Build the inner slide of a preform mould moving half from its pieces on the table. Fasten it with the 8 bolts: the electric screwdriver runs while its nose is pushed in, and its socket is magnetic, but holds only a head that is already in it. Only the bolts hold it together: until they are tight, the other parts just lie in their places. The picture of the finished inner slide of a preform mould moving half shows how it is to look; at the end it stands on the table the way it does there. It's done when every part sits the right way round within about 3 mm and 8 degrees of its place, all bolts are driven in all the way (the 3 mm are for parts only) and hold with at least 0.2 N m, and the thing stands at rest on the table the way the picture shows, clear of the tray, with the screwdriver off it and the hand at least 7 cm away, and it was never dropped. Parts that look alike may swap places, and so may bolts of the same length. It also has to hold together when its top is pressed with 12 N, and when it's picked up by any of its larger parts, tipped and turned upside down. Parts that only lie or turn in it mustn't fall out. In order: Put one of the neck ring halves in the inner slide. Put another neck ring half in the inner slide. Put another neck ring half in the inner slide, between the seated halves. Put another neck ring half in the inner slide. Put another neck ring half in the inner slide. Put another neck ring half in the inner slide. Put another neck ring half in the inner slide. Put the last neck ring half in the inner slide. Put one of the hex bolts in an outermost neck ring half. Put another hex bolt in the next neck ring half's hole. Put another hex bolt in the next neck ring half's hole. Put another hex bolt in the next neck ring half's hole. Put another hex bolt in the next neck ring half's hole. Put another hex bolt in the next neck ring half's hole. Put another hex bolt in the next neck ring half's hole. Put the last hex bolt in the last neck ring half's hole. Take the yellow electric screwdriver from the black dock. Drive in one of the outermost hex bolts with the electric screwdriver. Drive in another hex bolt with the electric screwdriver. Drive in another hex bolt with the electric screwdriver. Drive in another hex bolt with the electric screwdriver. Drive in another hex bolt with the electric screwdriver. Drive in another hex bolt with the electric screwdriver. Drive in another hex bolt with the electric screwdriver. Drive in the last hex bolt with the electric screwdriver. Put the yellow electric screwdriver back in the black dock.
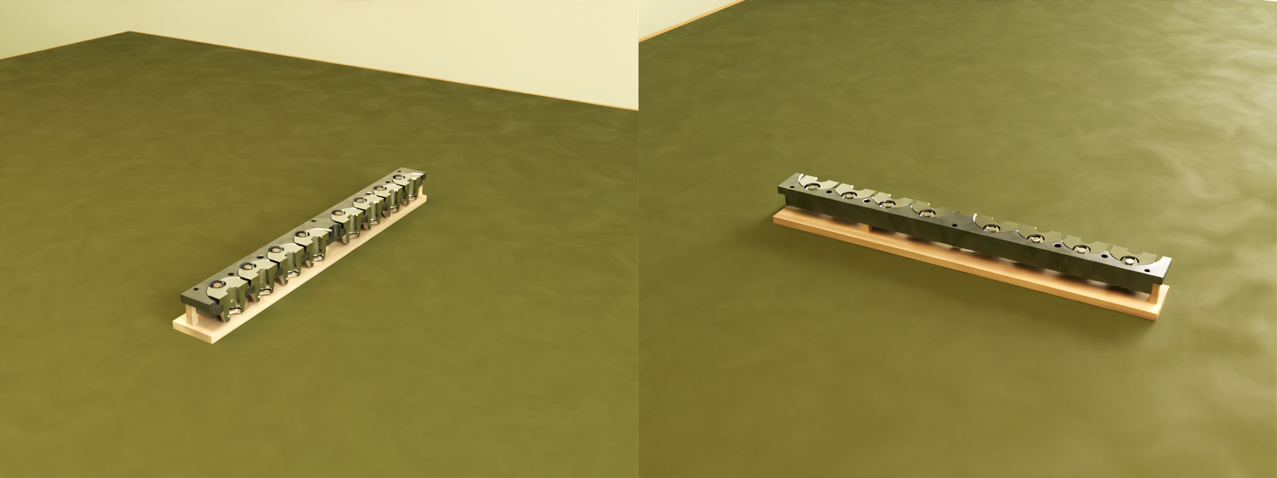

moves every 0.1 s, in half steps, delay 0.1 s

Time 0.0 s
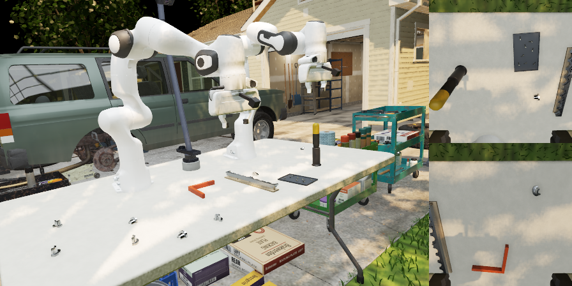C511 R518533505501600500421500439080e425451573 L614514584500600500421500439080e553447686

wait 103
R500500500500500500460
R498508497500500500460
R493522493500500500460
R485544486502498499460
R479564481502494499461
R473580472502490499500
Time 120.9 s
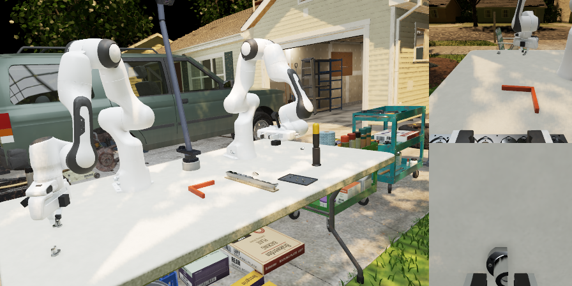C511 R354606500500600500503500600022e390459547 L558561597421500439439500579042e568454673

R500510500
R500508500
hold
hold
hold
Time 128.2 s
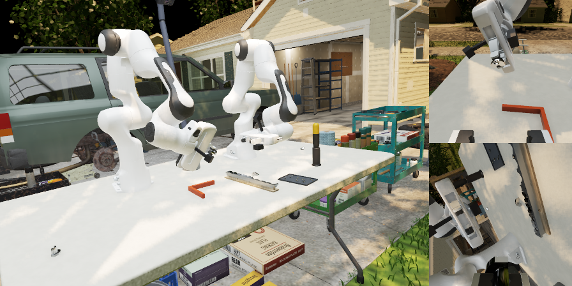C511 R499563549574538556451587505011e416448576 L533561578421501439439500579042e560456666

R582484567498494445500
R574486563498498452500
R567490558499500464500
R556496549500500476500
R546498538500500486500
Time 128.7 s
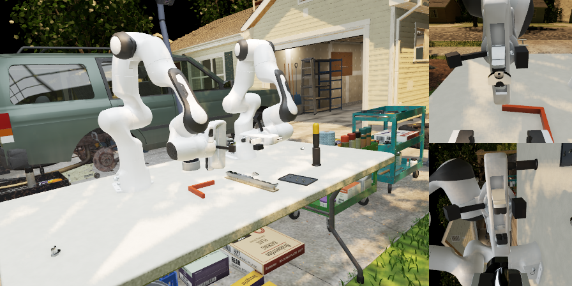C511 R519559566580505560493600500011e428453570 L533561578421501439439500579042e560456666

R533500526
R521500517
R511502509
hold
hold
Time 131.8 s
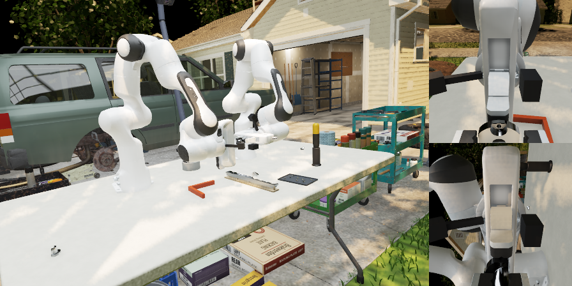C511 R526559573580500560500600500011e433455570 L527559574421500439439500579036e558456665

hold
L500500500500500500495
hold
hold
hold
L498500501500500500495
hold
L498500501500500500504
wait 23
R502498499500502500515
R502498499500502500513
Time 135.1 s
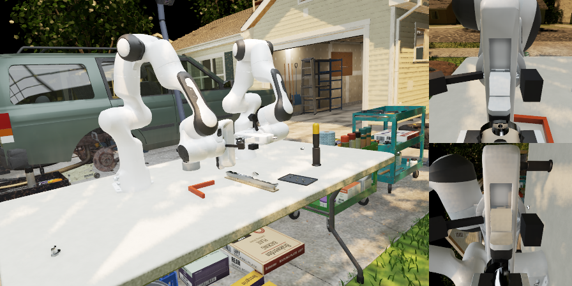C511 R526559573580500561500600500011e433455570 L527559574421500438438500579031e558456665

hold
hold
R497500500 L503500500
R490500492 L510500508
R477500482500500500520 L519500513
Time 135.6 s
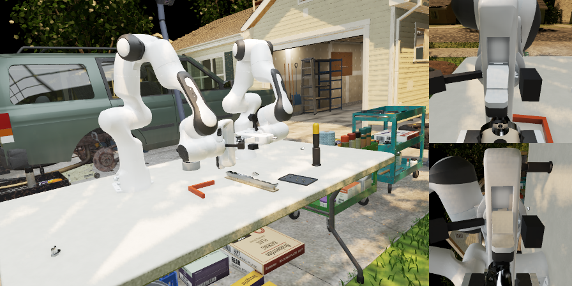C511 R526559573580500560500600500024e432455570 L527559574421500439439500579031e558456665

R461502469500500503500 L520504511504500495500
R446502457499498506500 L513508501511500488500
R432504448495498518500 L500514486520502476500
R423506442491496533500 L489522471526500464500
R419508437488496545500 L482528461532500455500
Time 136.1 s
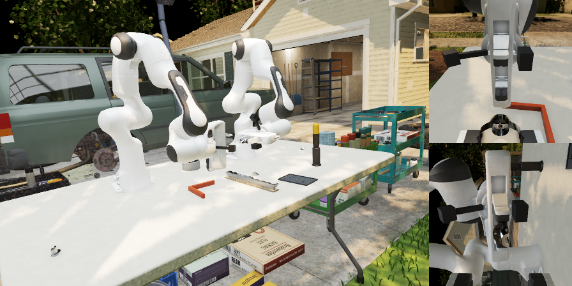C511 R515559564580506560494600498044e427452570 L530561575421511439439500579031e557454668

R417510434485496552500 L478530459535500453500
R413512432485498555500 L480534461536498450500
R412512430485500555500 L485538464536498450500
R412512430484504550500 L492542474536498450500
R412512430485504548500 L502542482534498451500
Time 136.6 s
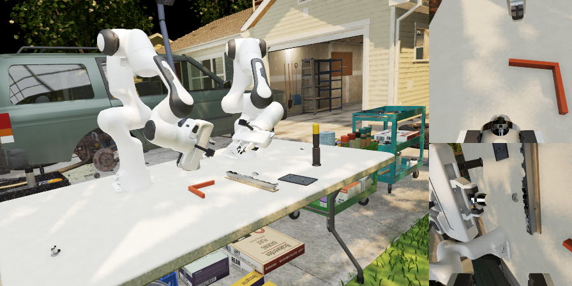C511 R492562547567546558451586488044e412447579 L526570565435558451440499580031e549454666

R412514430487506544500 L509538491531500454500
R412514430487506541500 L513536498529500458500
R411512428488508538500 L518534505525498463500
R411510426488510538500 L521532512524500464500e469508487
R412510427488510535500 L527534518525500463500
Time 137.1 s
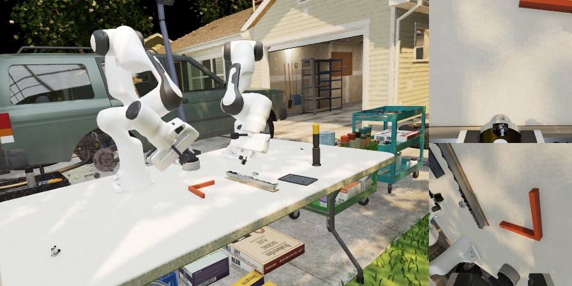C511 R469565529548574547422560484044e405446582 L529580564463589473439499579031e544457660

R411510428489510532500 L529536524528500460500
R412510430489510530500 L534540527527500462500
R411510428488512528500 L534538527523500467500
R409510430488512528500 L527538525517500476500
R407510431490512527500 L517536517511500485500
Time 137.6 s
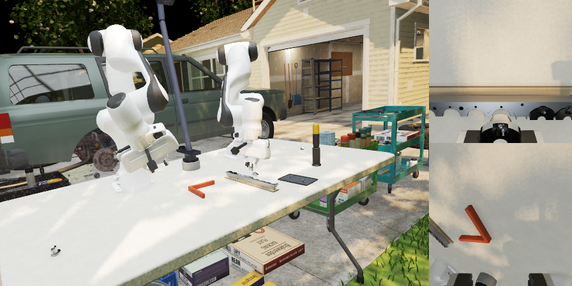C511 R446567510529589535407535488044e404446580 L537589570494600495439500579031e536460656

R409510430490514524500 L510534510507500493500
R410510431492514523500 L505528504
R411510428491514521500 L500516500
R411510428491514519500 L500506500
R411510428492516516500 L500500500
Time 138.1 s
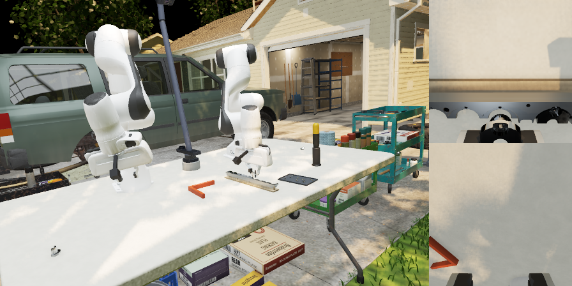C511 R422570492513596526401514498044e404447572 L539597572501600501439500579031e534463652

R411508428492516516500
R412508430495514513500
R412508430495514511500
R413508429496512508500
R415508431496510505500
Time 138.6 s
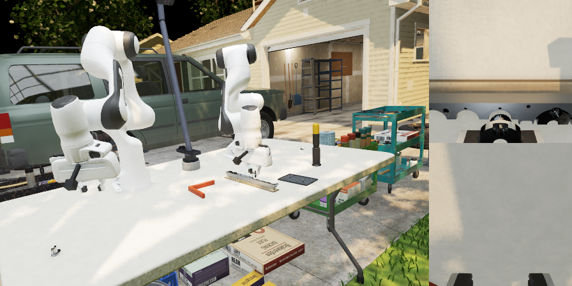C511 R399572474505598520401503511044e404452560 L539597572501600500439500579031e534463652

R427508441
R441506454498504501500
R456504465
R467504474
R482502485
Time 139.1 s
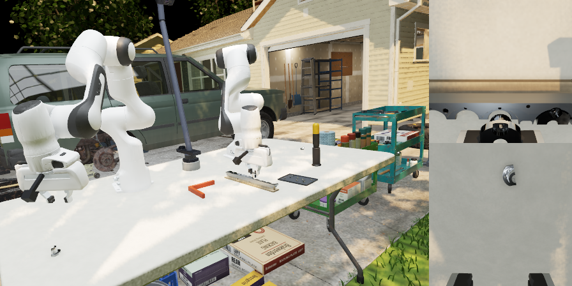C511 R381574460504598518401501516044e403458548 L539597572501600500439500579031e534463652

hold
hold
hold
R500500500
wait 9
L503502500
L509504506
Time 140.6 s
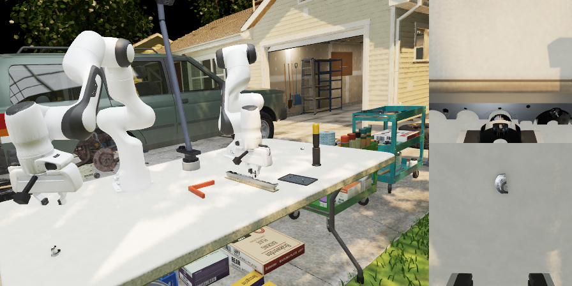C511 R379574458504598518401501516044e402459547 L539597572501600500439500579031e534463652

L513510508498500501500
L510518508
L506524505
L501520502498500501500
L502512499
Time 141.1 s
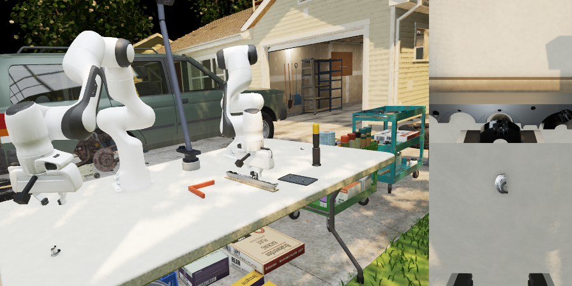C511 R379574458504598518401501516044e402459547 L542601573500600500439500579031e535464650

L499508498
L496504498
L495502496
hold
hold
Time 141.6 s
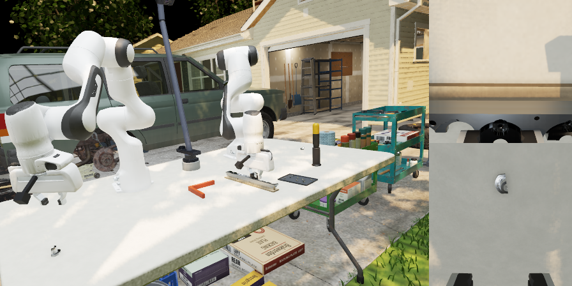C511 R379574458503598518401501516044e402459547 L541603573500600499439500579031e535466649

hold
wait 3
L500500500500500500514
L500500500500500500507
hold
hold
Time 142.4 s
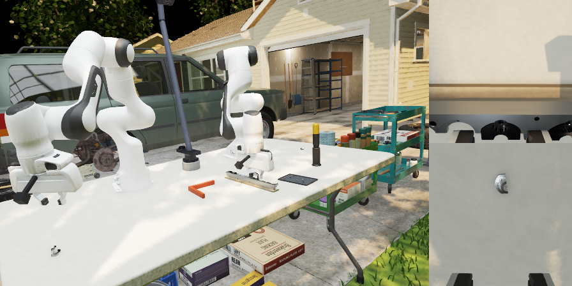C511 R379574458504598518401501516044e402459547 L541603573500600499439500579040e535466649

hold
hold
hold
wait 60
R499504498500500500495 L500494500
R498516497498498501500 L500480500
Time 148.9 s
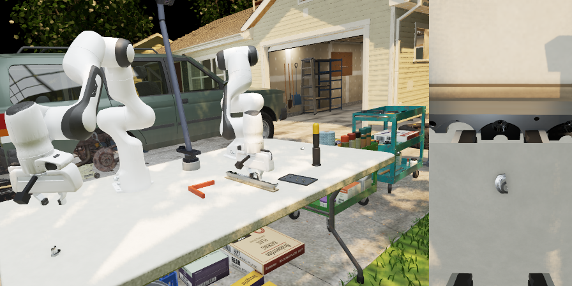C511 R379574458504598518401501516044e402459547 L541603573500600499439500579038e535466649

R497536492494494502495 L500464500498500501504
R494556485488486504500 L501450502498500504500
R493570480482480503500 L501446504494500512500
R493574480478478501500e490526468 L503448508484500523500
R494572485478480501495 L508458511478500528500
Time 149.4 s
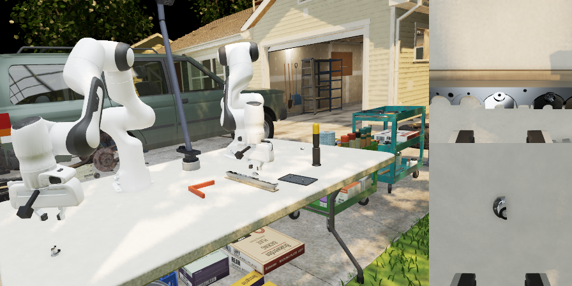C511 R378586455500600509400500505039e403463541 L541592574494600495439500579042e537460656

R495564489483486500500 L511466512475500530500
R498550494490492500500 L509472513476500532500e527484528
R499534498494498499495 L509474513477500533500
R502520499 L510476515477500533500
R500510500498500501495 L514476520475500537500
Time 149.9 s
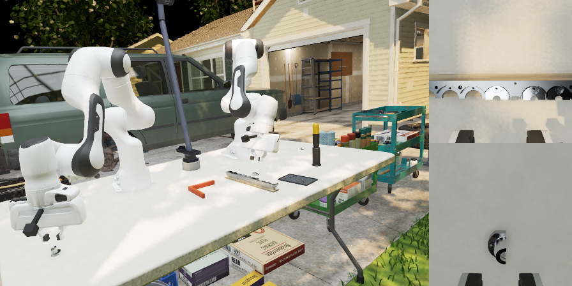C511 R377600453500600500400500496029e401469534 L543583577467591473439501579042e546454665

L516472523473500541500
R500500500500500500500 L518468526468500545500
L521466529466500546500
L523468530466500549500
L523468530466500549500
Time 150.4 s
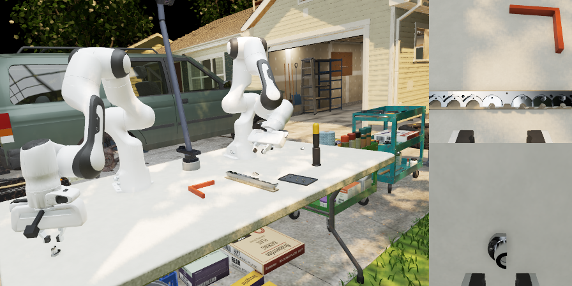C511 R377601453500600499400500496024e401470534 L548575584439562451439501579042e551451673

R500500500500500500503 L525468532466500549500
L525468532467502547500
L525470532468502545500
R500500500500500500495 L523468530470502541500
L522470528477500533500
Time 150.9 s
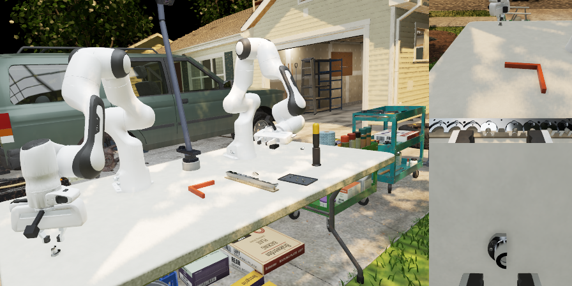C511 R377601453500600499400500496027e401470534 L553567591422518439439501579042e562453673

L520472525484500523500
L515478521492502513500
L509486516496502508500
hold
hold
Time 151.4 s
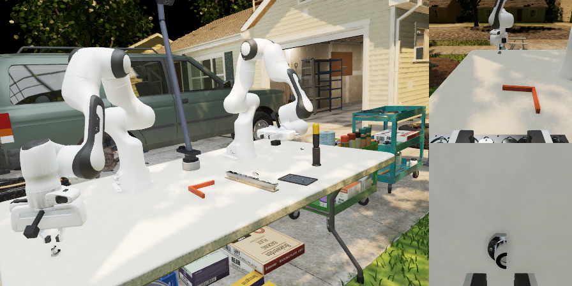C511 R377601453500600499400500496022e401470534 L557561597421500438438501579042e567454673

L500500500
hold
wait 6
R500506500
R499514498500502500500
R500526497500504500500
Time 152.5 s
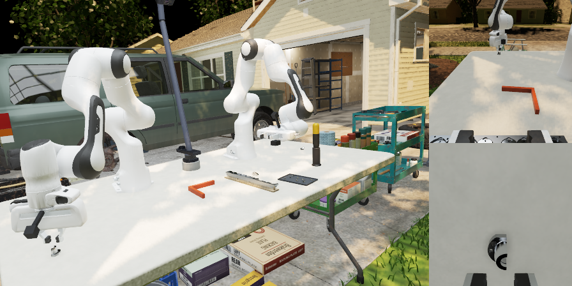C511 R377601453500600499400500496022e401470533 L557561597421500439439500579042e568454673

R500530497
R502526499
R500516500
R500508500
R500508500
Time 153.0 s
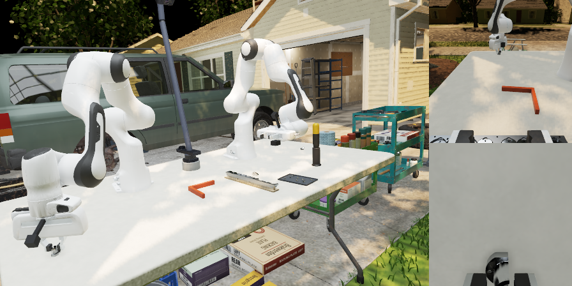C511 R377607452500600499400500497022e400474530 L557561597421500439439500579042e568454673

hold
hold
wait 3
R500500500500500500495
hold
R500500500500500500495
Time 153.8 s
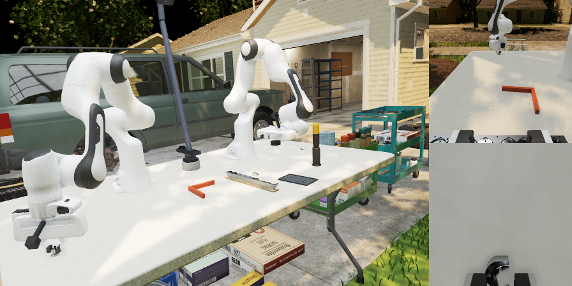C511 R377608452500600499400500497022e400474530 L557561597421500439439500579042e568454673

R500500500500500500495
hold
R500500500500500500497
hold
R500500500500500500497
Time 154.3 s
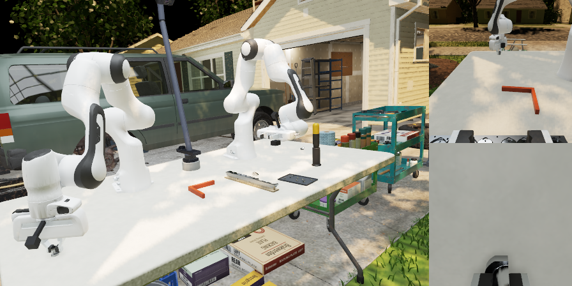C511 R377608452500600499400500497011e400474530 L557561597421500439439500579042e568454673

R500500500500500500497
R500500500500500500497
R500500500500500500497
R500500500500500500497
R500500500500500500497
R500500500500500500497
R500500500500500500497
R500500500500500500497
R500500500500500500497
R500500500500500500497
R500500500500500500497
R500500500500500500497
R500500500500500500497
R500500500500500500497
R500500500500500500497
R500500500500500500497
R500500500500500500497
R500500500500500500497
R500500500500500500497
R500500500500500500497
R500500500500500500497
R500500500500500500497
R500500500500500500497
R500500500500500500497
R500500500500500500497
R500500500500500500497
R500498500500500500497
R498488501500500500497 L493500493
R501472502500500500497 L481500484
R511448509500500500497 L463500468
R525432519502496499497 L447498452
R546430534502492496497 L432500445
